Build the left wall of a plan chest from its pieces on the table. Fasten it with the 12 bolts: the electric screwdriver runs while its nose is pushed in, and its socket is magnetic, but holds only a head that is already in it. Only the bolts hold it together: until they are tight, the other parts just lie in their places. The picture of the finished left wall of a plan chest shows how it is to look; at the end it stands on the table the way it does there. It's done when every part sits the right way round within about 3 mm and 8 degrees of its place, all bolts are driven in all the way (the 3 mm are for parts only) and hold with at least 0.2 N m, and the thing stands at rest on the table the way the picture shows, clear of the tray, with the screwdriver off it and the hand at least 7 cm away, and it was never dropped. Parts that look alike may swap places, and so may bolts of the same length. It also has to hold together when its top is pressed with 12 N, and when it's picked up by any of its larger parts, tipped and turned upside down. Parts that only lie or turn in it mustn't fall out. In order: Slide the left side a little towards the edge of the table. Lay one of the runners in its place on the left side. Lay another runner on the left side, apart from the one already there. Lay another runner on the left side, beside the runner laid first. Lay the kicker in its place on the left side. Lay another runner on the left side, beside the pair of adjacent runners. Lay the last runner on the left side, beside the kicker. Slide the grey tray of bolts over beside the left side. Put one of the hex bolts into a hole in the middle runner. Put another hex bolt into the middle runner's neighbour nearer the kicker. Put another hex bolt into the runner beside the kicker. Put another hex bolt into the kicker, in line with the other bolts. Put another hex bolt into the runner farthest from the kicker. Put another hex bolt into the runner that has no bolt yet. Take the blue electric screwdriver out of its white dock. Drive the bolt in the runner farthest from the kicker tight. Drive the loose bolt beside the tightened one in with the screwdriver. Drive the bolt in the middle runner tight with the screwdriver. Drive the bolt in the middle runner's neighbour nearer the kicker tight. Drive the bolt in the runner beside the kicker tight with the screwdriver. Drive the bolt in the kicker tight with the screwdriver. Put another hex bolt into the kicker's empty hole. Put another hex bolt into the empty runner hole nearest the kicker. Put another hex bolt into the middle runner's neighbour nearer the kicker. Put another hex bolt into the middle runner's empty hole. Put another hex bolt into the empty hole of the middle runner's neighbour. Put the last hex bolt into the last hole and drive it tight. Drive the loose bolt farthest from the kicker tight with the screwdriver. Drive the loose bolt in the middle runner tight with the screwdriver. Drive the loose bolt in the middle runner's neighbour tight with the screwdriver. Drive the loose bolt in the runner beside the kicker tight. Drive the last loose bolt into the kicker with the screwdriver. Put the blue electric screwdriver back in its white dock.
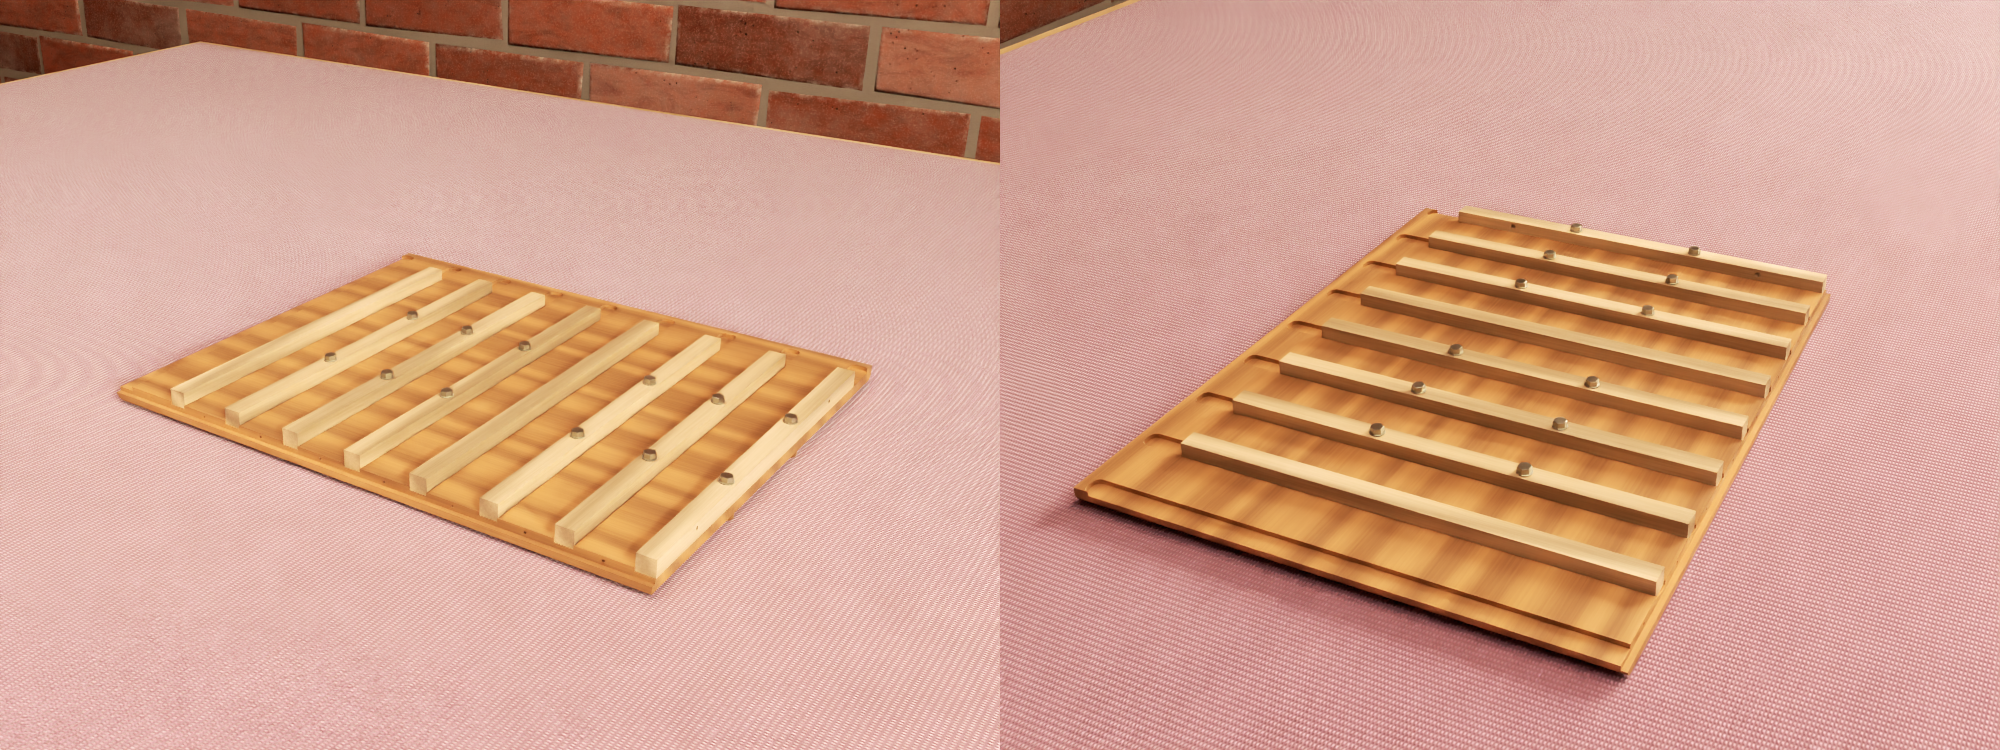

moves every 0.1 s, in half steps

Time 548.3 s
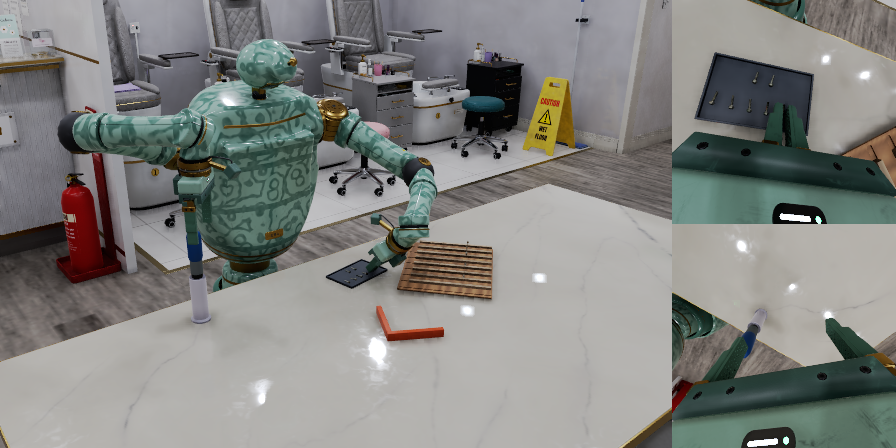C522 R429631575500600500494500400110e362584602 L524696664454575547571500570006e560642708

L497478503
L501468504
L515464505501500498500
L532464504504494495500
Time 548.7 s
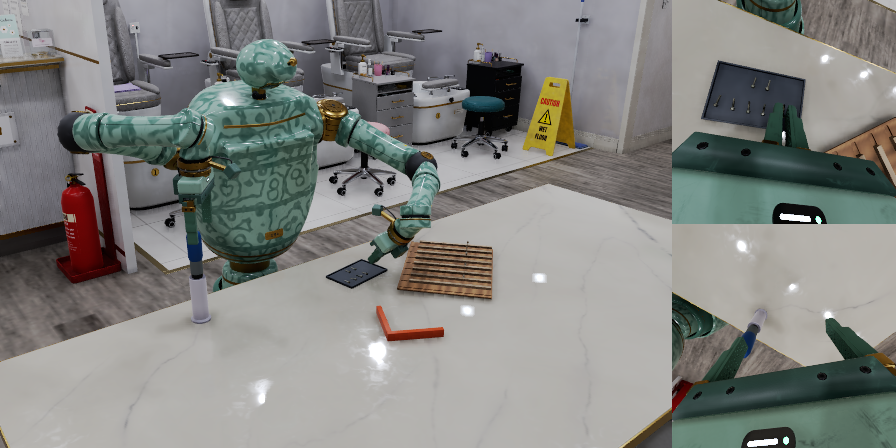C522 R429631575500600500494500400110e362584602 L526690664455576547571499571006e562638709

L546468502509474486500
L551474499513452473500
L547484498520434464500
L541494496523420461500
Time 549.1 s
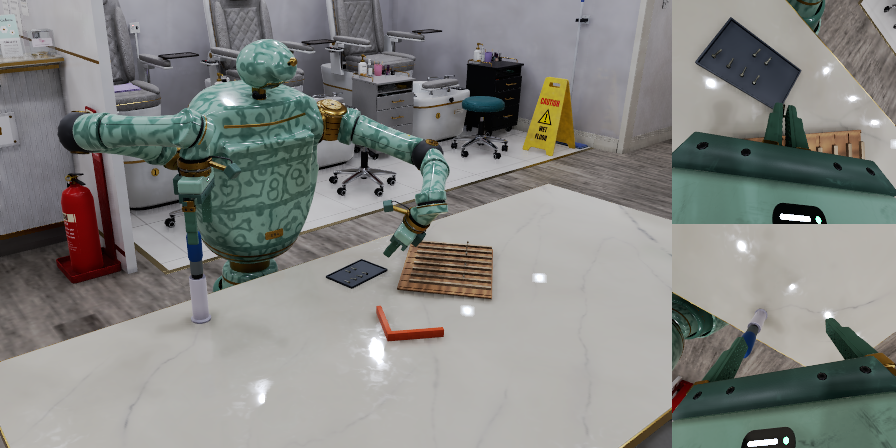C522 R429631575500600500494500400110e362584602 L536685664454581538535477591006e567630714

L539500496522412463500
L541502496522410465500
L540500498522408469500
L540498498523406474500
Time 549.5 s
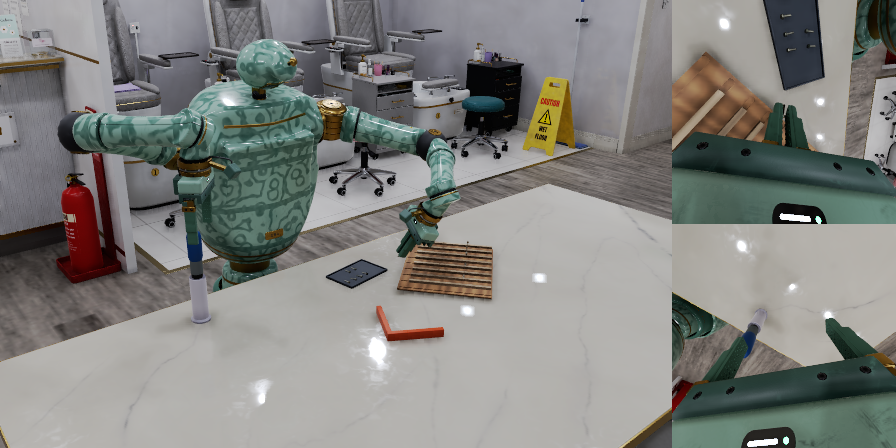C522 R429631575500600500494500400110e362584602 L545685663455587520462461584006e571625722

L540498498522404477500
L540498498522404482500
L540498498521402488500
L542500499519402491500
